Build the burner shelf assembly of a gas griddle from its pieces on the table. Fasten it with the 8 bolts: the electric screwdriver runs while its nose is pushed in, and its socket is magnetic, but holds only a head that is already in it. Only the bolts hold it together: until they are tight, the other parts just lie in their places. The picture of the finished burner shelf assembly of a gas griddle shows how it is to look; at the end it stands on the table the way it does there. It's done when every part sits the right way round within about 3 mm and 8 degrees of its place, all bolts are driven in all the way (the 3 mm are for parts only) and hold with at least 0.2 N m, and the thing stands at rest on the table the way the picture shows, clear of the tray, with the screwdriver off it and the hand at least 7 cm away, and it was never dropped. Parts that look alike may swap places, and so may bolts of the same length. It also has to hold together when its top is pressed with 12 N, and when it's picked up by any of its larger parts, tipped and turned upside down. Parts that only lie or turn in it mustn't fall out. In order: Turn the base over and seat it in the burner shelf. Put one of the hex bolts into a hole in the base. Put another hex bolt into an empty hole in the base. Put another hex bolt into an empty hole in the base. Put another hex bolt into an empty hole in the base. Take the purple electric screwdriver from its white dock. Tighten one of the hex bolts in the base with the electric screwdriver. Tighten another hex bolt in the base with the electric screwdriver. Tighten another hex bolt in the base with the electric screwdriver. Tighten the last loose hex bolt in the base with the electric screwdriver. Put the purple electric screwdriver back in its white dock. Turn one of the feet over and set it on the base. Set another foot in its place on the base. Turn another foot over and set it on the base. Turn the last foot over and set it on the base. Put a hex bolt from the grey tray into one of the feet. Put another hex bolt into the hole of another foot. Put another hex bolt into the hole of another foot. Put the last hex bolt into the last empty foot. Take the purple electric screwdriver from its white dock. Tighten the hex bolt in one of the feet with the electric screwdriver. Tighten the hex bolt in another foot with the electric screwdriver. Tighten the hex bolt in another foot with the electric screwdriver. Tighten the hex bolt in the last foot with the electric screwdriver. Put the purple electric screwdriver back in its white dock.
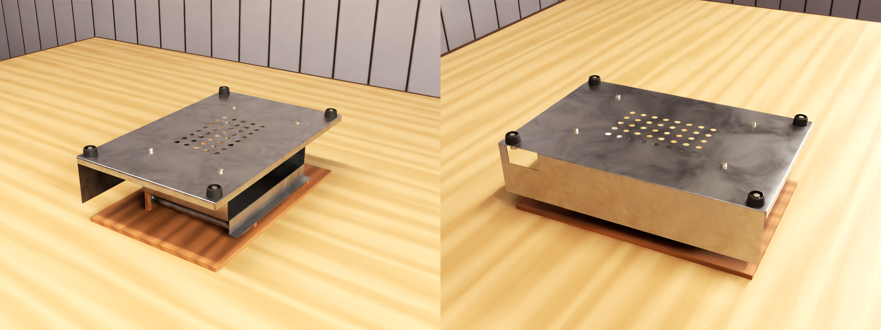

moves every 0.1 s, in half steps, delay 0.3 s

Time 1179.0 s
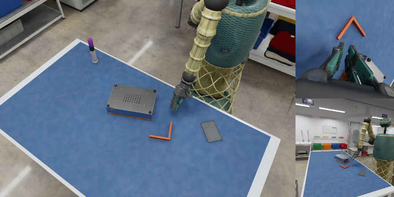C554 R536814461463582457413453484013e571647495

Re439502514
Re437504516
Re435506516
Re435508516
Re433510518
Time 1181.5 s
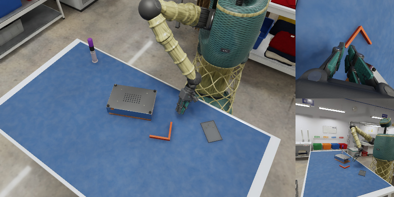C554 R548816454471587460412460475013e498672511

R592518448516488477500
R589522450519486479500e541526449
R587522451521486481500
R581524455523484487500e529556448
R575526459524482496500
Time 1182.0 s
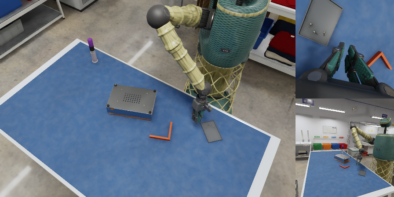C554 R573821441495596472409484462013e509675498

R556530470522484503500
R535534484516486507500
R516534497508490506500
R504530504
R498520506
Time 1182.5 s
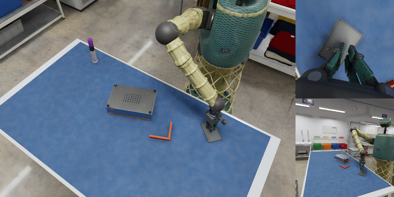C554 R594829430504600494415500447013e519689484

hold
hold
hold
hold
hold
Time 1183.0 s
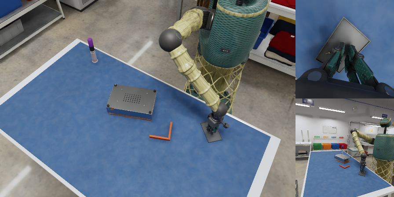C554 R596835430501600498418500443012e522694479

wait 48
R498502504
R495504508500502500500
R495502508500504500500
R495502508
R495504508500502500500
R495504508500504500500
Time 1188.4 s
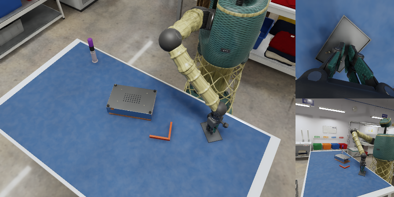C554 R595836431501600497417500444012e522694480

R495504508
R495504508500502500500
R498504506500502500500
R498504504
R498506502
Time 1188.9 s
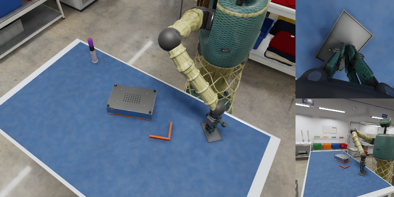C554 R594837433501600497415500447013e521694480

R500508502
R500508500
R500506500
R500506500
hold
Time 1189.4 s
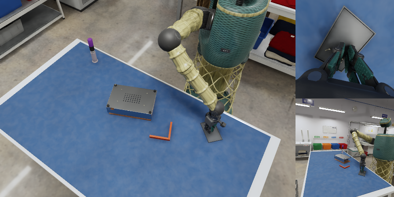C554 R593839434501600497415500447013e521694480

R500502500
R500500500
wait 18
R500500500500500500497
R500500500500500500505
R500502500
hold
R500500500
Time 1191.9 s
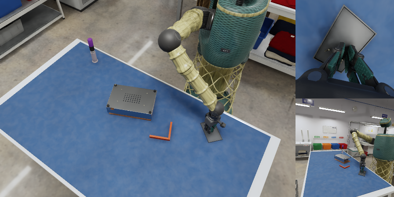C554 R593839434501600497415500447013e521695480

hold
hold
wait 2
R500500500500500500492
hold
hold
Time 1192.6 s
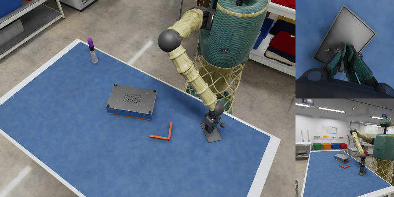C554 R593839434501600497415500447007e521695480

hold
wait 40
R500490500
R500470500
R494460502500506506500
R484464505501518512500
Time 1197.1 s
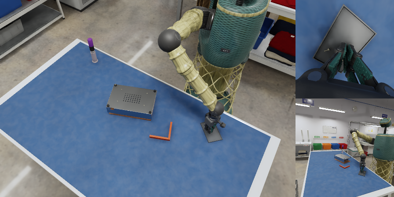C554 R593839434501600497415500447006e521695480

R471474508503528522500
R457480507502532534500
R447482511499534546500e599442482
R439480512493534552500
R433478514488532555500
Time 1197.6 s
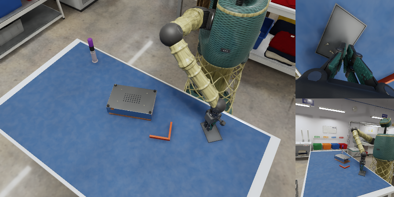C554 R589831435492600498410492458006e524687482

R427478513486532559500
R423476515482532559500e625478482
R421472515476532557500
R419468517473534552500
R417468519471534548500e539518486
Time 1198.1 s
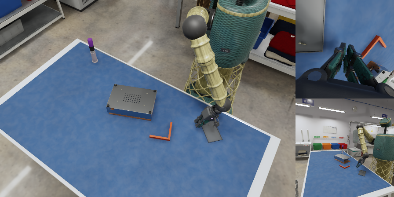C554 R572826438448585499415448489006e552674478

R413470518467536544500
R411472518462540538500e505516490
R413468520460540535500e468518492
R414468523460538535500e466520492
R410472522458536537500
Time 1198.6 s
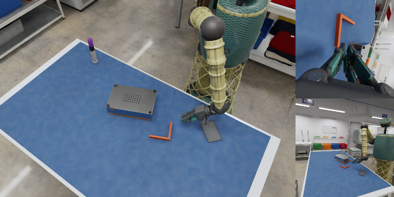C554 R549818442416554504449419531006e570675475

R415472519456534537500
R421470517456534537500
R423474517456532537500
R425478517454530535500
R433478516454528533500
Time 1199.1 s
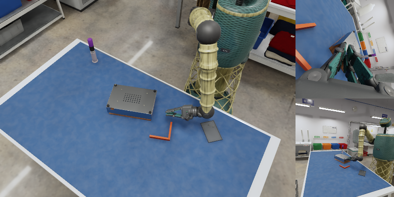C554 R525809447406529518493432573006e565678473

R445480515456526529500
R455484513458524525500
R463492510465522520500
R474500506471518512500e490506499
R486510503480512507500
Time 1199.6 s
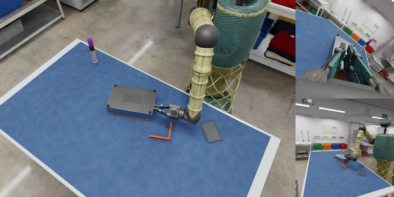C554 R506803452408512536532473591006e563683471

R496520502490504503500
R498520500
hold
hold
hold
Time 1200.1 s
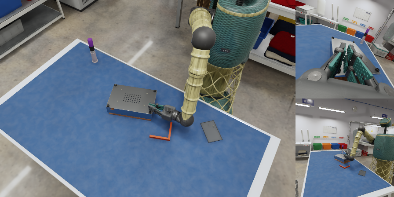C554 R500804453412512546546499589006e560686470

hold
hold
hold
hold
hold
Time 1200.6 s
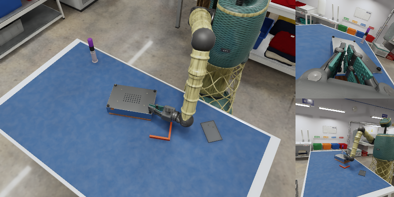C554 R499805453412512546546499589006e560687470

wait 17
R500502500
R502510502
R502520502
R502522500
R502518500
R502510502
hold
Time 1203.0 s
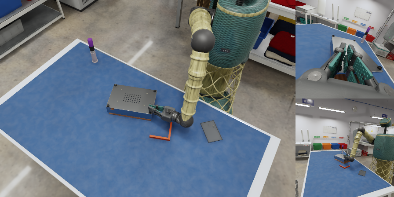C554 R500808453412512546546498589006e560689469

hold
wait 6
R500502500
R500504500
R500508500
R500508500
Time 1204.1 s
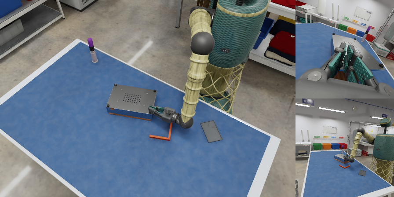C554 R500810454412512546546499589006e560691468

R500506500
hold
hold
hold
hold
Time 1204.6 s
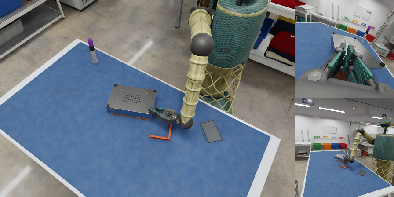C554 R500812454412512546546498589006e559692468

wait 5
R500502500
hold
R502502500
R502504500
hold
R500500500500502500515
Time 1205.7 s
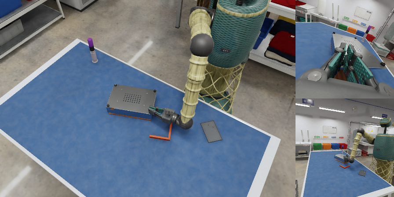C554 R500813453412512546546499589006e559693468

R500500500500502500509
R500500500
hold
hold
hold
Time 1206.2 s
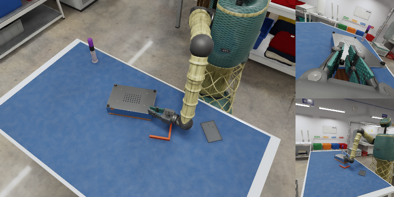C554 R500813453412512547547499588015e559693467

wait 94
R500490500
R500478500
R502468500500500498500
R506462498500500494500
R514472497505502482500
R524488494512504469500
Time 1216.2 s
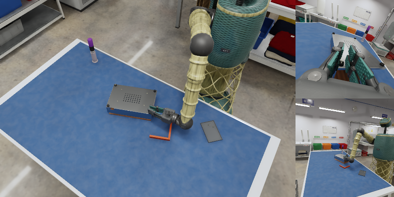C554 R500811453412512547547498588015e559691468

R535504490511504455500
R541512491508504442500
R547514489504500436500e415458549
R553516487498498434503
R561516484494492433503
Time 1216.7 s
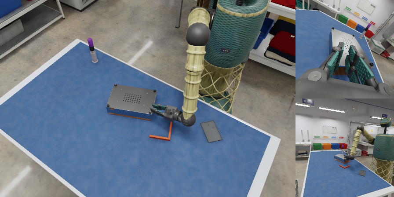C554 R505806452418529550546482587015e552681474

R567518482492488431497
R578520479490482433500
R588522476488476435500
R596522476488472441500e425520537
R598524474487470447500
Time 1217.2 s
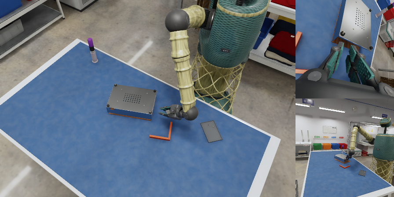C554 R521810448446571546522460589014e526672489

R600524474487466455500
R600526474486462463503
R600526472488460469503e491534487
R602524472488460473496
R604524475487458477500
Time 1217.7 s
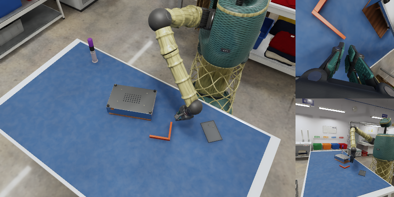C554 R546817442480594528477468592014e508678496

R602522474487454481500e520530469
R600522474487452485500
R598524474487448489500
R586522477487450491500e538520464
R571520481486454495500
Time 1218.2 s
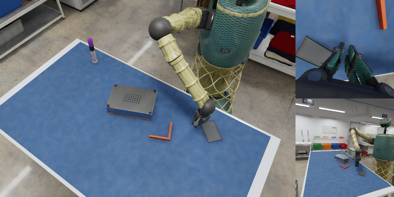C554 R573823435494599512437487577012e510687490

R555522487488460497500
R538530496490470499500
R522534503494484500500
R509532509498494500500
R504520506
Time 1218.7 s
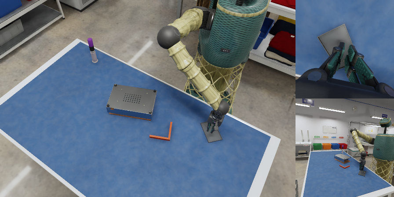C554 R594829429498600500410498543012e521692481

R502508504
hold
hold
hold
hold
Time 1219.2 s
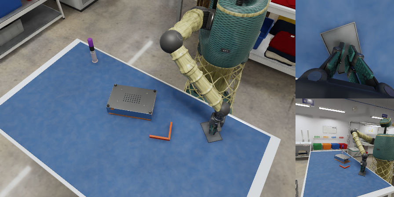C554 R598835430498600497407499536012e524696478

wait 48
R502502502
R504504506500498500500
R505504508
R505504508500498500500
R505504510500496500500
R505504510
R505502508
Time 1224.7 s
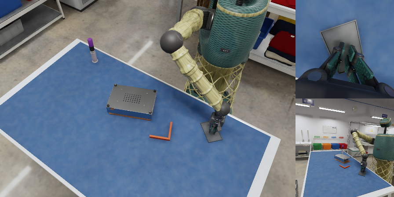C554 R598836431498600497406499535012e524696478

R505502508500498500500
R503504508
R504506506500498500500
R502506502
R500506502
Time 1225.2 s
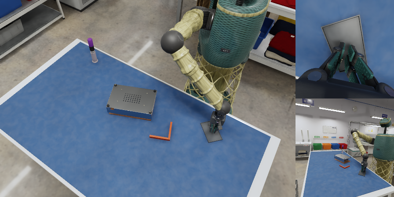C554 R600837434498600497406499533012e525696478

R500506502
R502508500
R500508498
R500506498
R500500500
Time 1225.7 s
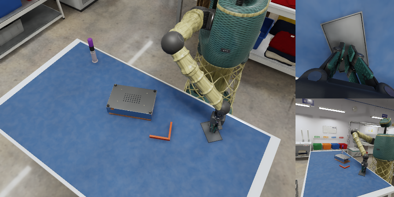C554 R600839435498600497405499532012e525697477

hold
hold
hold
hold
hold
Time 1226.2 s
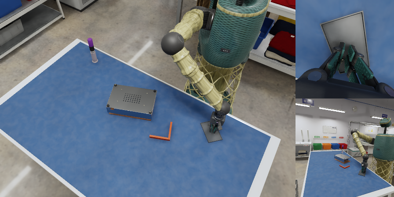C554 R600839435498600497405499532012e525697477

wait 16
R498500498
hold
hold
R500500500500500500497
R500502500
hold
hold
R500502500498500500492
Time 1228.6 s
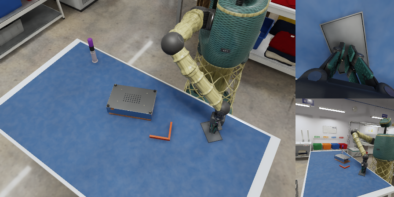C554 R600839435498600497405499532011e525698477

hold
hold
hold
hold
hold
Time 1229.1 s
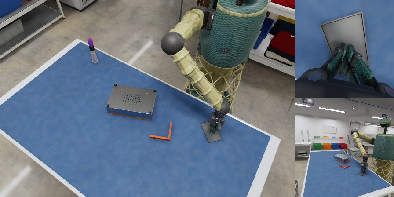C554 R600839435498600497405500532006e525697477

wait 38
R500492500
R500474502
R494460506502506506500
R481464515505516514500
R468472524504524524500
R452480533504528536500
R439478540501528546500
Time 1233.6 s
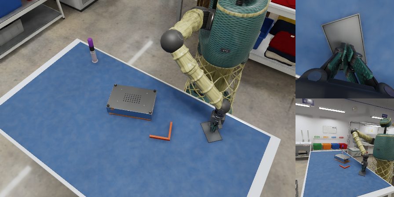C554 R599835435497600497406498534006e525694479

R427476549499528554500
R418472555496528558500e607446493
R414470557494526560500
R412468557492524558500
R414470559490524556500
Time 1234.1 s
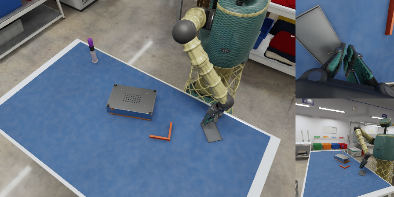C554 R584828444463593502423468556006e540680478

R414470561489524551500
R418470561487522549500
R418470561487522545500e539510488
R416470559485524541500e495520488
R414472559483526539500
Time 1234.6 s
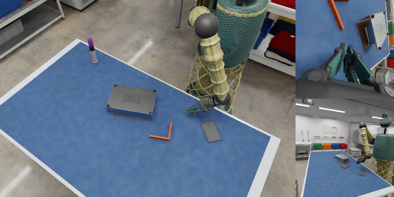C554 R561819460424564508461445574006e564672477

R416474561482526537500
R420472561480526537500
R420468559480528537500
R418470557478530537500
R420472557474532536500
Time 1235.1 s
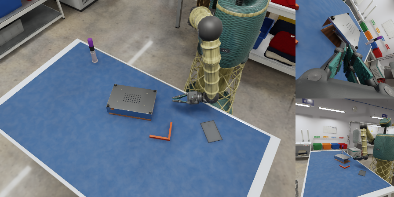C554 R539812474409537518496449586006e567674475

R428476554470532532500
R441480546470530526500
R454486535473528520500
R466494524473526512500
R479506517480518507500
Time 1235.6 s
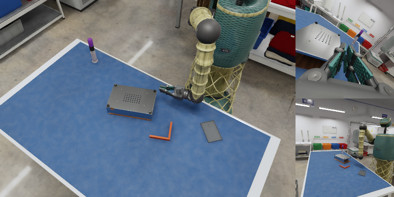C554 R516804491409512540537478590006e564677474

R491520509490508503500
R500522502
R500512498
R500502500
hold
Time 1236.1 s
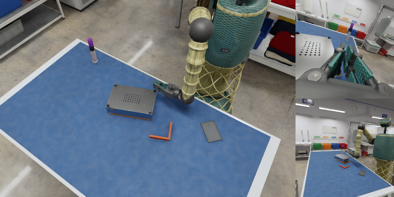C554 R508803497417512554555501584006e557677475

hold
R502500500500502500500
hold
R500500500
hold
